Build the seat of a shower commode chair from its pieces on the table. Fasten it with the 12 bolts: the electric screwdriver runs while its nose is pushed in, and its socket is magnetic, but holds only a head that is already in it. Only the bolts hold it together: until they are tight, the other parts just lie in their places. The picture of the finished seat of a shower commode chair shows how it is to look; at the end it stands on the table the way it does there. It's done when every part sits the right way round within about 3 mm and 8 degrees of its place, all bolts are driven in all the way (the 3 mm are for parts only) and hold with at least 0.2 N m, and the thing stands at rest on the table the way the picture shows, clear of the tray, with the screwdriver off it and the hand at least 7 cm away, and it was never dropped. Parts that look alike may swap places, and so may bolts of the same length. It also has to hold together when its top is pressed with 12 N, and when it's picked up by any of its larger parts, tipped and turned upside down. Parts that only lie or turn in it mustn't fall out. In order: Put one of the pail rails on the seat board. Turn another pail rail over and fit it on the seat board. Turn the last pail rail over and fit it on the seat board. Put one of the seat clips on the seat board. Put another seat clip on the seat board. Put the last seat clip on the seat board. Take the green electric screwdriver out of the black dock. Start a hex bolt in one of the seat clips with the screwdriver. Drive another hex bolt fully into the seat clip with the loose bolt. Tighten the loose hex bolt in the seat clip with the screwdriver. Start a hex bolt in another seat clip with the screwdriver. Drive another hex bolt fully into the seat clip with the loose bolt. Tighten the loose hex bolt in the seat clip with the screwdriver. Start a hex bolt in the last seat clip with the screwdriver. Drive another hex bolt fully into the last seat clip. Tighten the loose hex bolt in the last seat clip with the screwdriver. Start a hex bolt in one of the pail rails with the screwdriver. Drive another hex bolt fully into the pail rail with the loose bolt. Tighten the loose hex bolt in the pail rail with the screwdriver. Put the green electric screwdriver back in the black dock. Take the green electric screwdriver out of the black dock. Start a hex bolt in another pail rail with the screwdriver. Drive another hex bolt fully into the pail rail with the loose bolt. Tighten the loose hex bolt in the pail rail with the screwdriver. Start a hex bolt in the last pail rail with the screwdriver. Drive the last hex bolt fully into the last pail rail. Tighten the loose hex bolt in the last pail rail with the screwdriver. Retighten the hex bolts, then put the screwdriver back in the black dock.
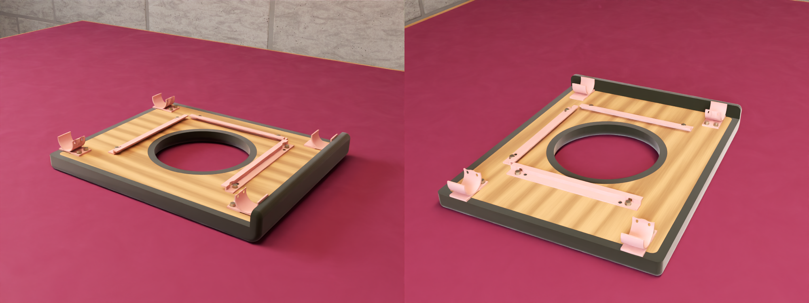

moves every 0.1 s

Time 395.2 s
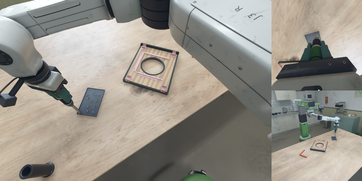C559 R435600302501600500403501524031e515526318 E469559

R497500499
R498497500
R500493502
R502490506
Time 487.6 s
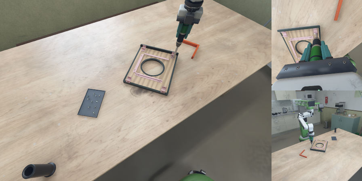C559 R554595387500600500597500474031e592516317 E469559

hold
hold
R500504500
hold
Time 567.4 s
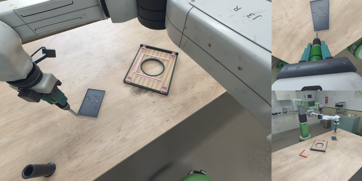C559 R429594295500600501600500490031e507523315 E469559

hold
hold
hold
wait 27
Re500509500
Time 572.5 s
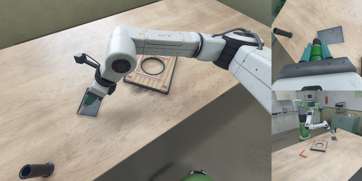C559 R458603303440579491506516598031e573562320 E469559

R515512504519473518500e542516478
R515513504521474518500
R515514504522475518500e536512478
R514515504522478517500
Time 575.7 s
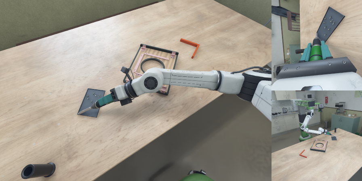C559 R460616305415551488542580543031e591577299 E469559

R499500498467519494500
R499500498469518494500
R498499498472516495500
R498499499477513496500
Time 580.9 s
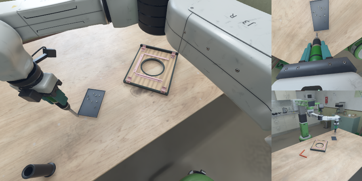C559 R430593296500600500600500490031e508526316 E469559

R500493500
R499487500
R499479499
R502475500500499500500
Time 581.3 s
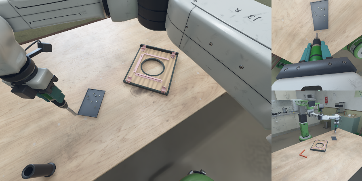C559 R429587295500600500600500491031e508524316 E469559

R512477504500495500500
R523483509500490500500
R535491514500484500500
R545496517500480500500
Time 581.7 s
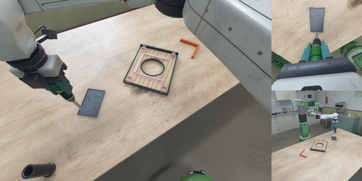C559 R441582300500600501600500509031e517520320 E469559

R551499519500478500500
R553499519500477500500e554503514
R553500520500476499500
R553500520500476499500
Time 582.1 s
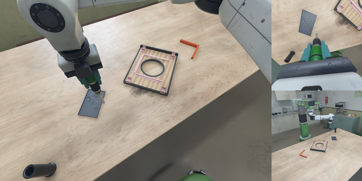C559 R463583308500600501591500542031e540521326 E469559

R553500521500477500500
R553499521500477500500
R553499520500476500500
R553499519500476499500
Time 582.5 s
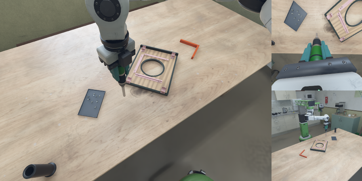C559 R486583317499600501571500570031e565521326 E469559

R554499520500477499500
R554499521500477500500e555504484
R553499522500477500500
R552499522500476500500
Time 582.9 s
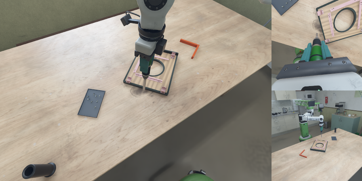C559 R508583326499600500543500590031e588521319 E469559

R552498521500476500500
R551498519500477500500
R545499516500481499500
R535502513500485499500
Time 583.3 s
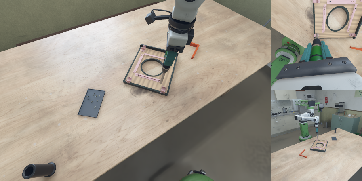C559 R528583333499600500514501599031e606522309 E469559

R521509507500490500500
R510513503500495500500
R503508501
hold
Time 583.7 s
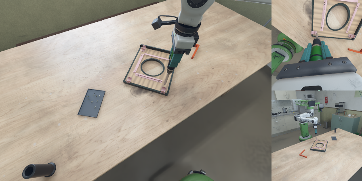C559 R532587335499600499507501600031e610524306 E469559

hold
hold
hold
hold
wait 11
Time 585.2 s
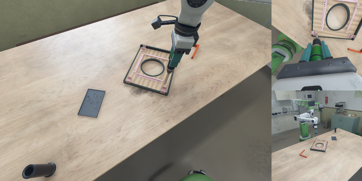C559 R532587335499600499507501600031e610524306 E469559

hold
hold
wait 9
R500500500
R499501500
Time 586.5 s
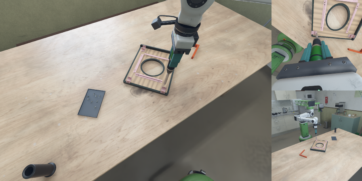C559 R532587335499600499507501600031e610524306 E469559

R499503500
R499504500
R500504499
R499504499
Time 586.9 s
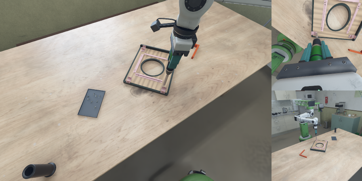C559 R532589335499600499507501600031e610525306 E469559

R499504499
R499504499
R500503499
R500502499
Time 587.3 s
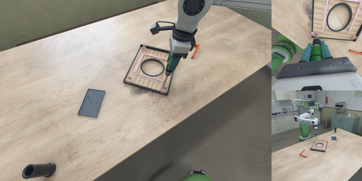C559 R532591335499600499507501600031e610526307 E469559

R500501499
R500501499
hold
R500500499
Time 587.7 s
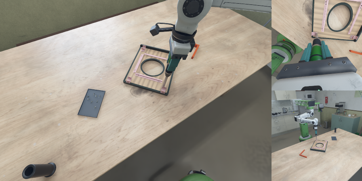C559 R532592334499600499507501600031e610527306 E469559

R500501499
R500502500
R500503500
R500503499
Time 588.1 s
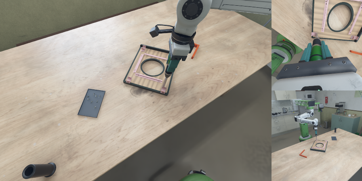C559 R532594334499600499507501600031e610527307 E469559

R500502499
hold
R500499500
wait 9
R500499501
R500500502
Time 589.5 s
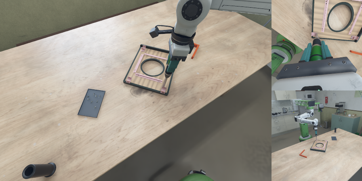C559 R531594334499600499507501600031e610528307 E469559

R500501501
R499501497
R500501497
R502500500
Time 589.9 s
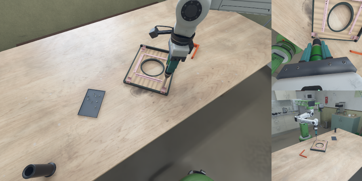C559 R531594334499600500507500600031e609527307 E469559

R501501502
R498501501
R497501499
R501501497
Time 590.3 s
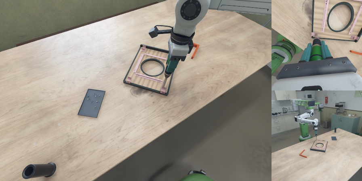C559 R531594334500600499507501600031e609527307 E469559

hold
R502502498
R500503499
R500504500
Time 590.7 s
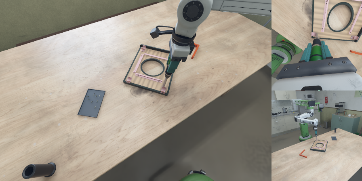C559 R532594334498600500508500600031e610528306 E469559

R499504500
R499504500
R500504500
R500504500
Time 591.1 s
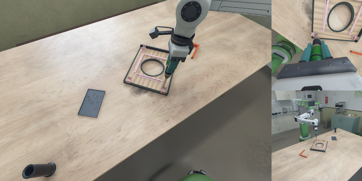C559 R531595334499600500507501600031e609528307 E469559

R500504500
hold
hold
hold
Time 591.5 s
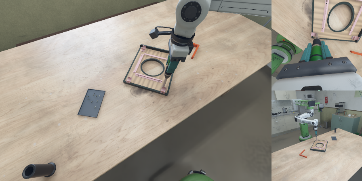C559 R531595334499600499507501600031e609528307 E469559

hold
hold
R499504500
hold
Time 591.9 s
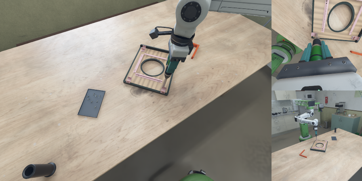C559 R531595334499600499507501600031e609528307 E469559

hold
hold
hold
hold
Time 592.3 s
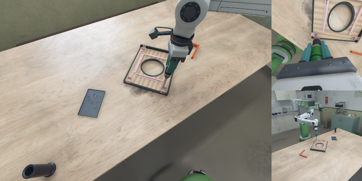C559 R531595334499600499507501600031e609528307 E469559

hold
R500503499
R500504499
hold
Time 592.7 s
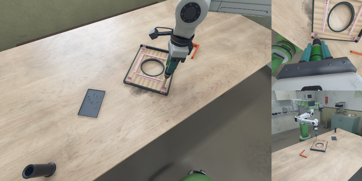C559 R531595334499600500507500600031e609528307 E469559

hold
R500504500
hold
hold
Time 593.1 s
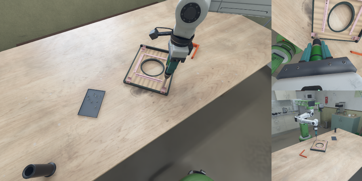C559 R531595334499600499507501600031e609528307 E469559

hold
hold
hold
hold
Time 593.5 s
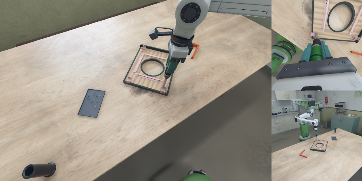C559 R531596334499600499507501600031e609528307 E469559

hold
hold
hold
hold
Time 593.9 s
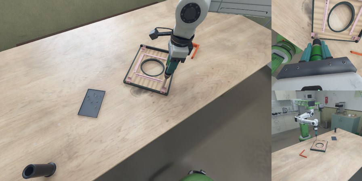C559 R531596334499600499507501600031e609528307 E469559

hold
hold
hold
hold
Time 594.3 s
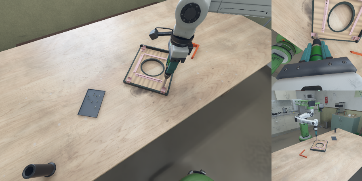C559 R531596334499600499507501600031e609528307 E469559

hold
hold
hold
hold
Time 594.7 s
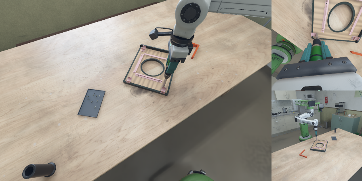C559 R531596334499600499507501600031e609528307 E469559

hold
hold
hold
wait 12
R501500500
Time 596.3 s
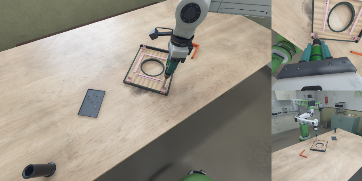C559 R531596334499600499507501600031e609528307 E469559

R503499501499500502500
R508499503498500506500
R514501506496500511500
R521503509493500516500
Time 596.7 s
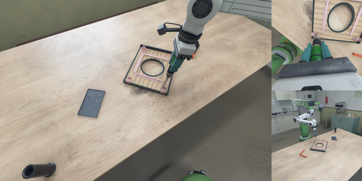C559 R536595336487599494507507600031e615531302 E469559

R525505510491500519500
R526508511490500521500
R523510510491500519500
R518508508493500515500
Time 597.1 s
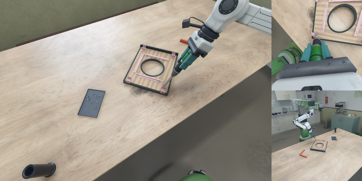C560 R551602342459590482503521598031e628549290 E469559

R512504505496500510500
R506497503498500505500
R501489501
R497483500501500498500
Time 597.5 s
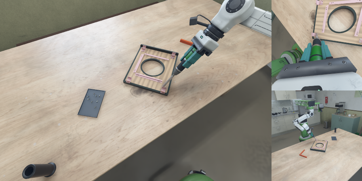C559 R548596342454586479502524597031e624548287 E469559

R493481497502499493500
R486482494505499485500
R480484491507499480500
R476486489508499477500
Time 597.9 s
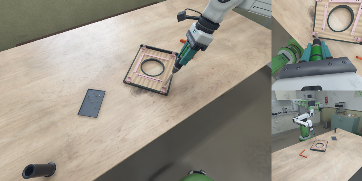C559 R542589339476596486505515599031e622536294 E469559

R478489490507500479500
R483492493506500485500
R491496496503500491500
R496498498
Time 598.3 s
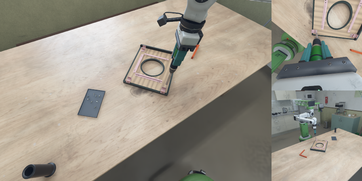C559 R536587336496600493507507599031e613523304 E469559

hold
hold
hold
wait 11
R500498500501500500500
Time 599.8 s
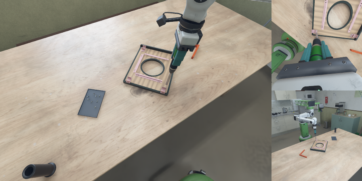C559 R535587336496600493507507599031e612523305 E469559

hold
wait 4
R500500499
R500501499499500500500
R500503499
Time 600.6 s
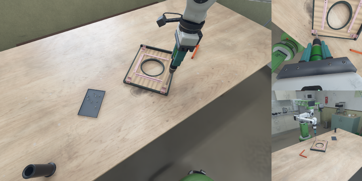C559 R535587336496600493507507599031e612523304 E469559

R500503500
R500504500
R500504500
R500504499
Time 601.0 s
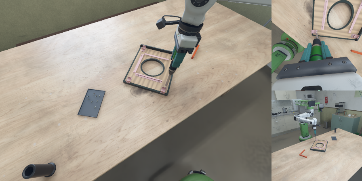C559 R535590336496600493507507599031e612524305 E469559

R500504499
R500504499
R500503500
R500501499
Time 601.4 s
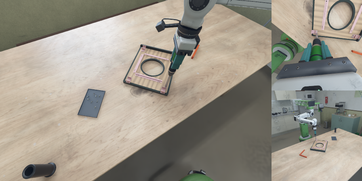C559 R535592336496600493507507599031e612525305 E469559

R500501499
R500502499
R500502499
R500502499
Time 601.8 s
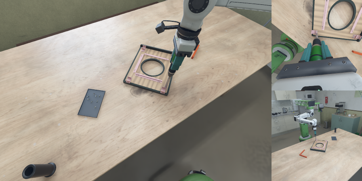C559 R535593336496600493507507599031e612526305 E469559

R500503499e500506500
R500504500
R500503500
R500504500
